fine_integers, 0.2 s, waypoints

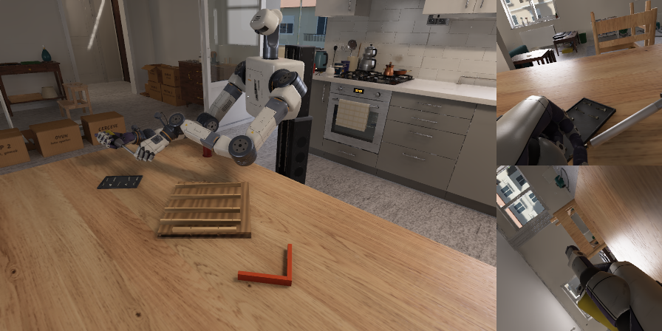R 807 -83 168, 54 36 76, 80 6 -60, 0, tips 68 94 79, 23 57 92, 5 50 88, -12 46 83, -29 50 78. L 680 55 55, 45 -23 -86, -76 -61 -24, 0, tips 19 -40 106, 19 -52 108, 6 -45 63, -10 -43 56, -22 -42 51. Base. Camera 750 1241 564, -39 -81 -43, -90 43 1
80667,-8264,16827,-7334,2139,-13243,0,6825,9365,7919,2313,5664,9247,500,4973,8796,-1155,4629,8317,-2888,4971,7783,68039,5481,5462,-26872,13879,-8209,0,1884,-4033,10636,1899,-5204,10832,636,-4500,6317,-1037,-4273,5611,-2193,-4191,5109,0,0,0

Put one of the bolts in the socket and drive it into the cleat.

80664,-8237,16930,-7352,2180,-13224,0,6524,9470,8084,2244,5425,8758,500,4866,8235,-1176,4638,7938,-2908,4988,7686,68457,5268,5365,-26864,13897,-8160,132,2043,-5198,9960,2158,-4020,9939,622,-4537,6327,-1070,-4304,5646,-2169,-4118,5200,-28,70,4
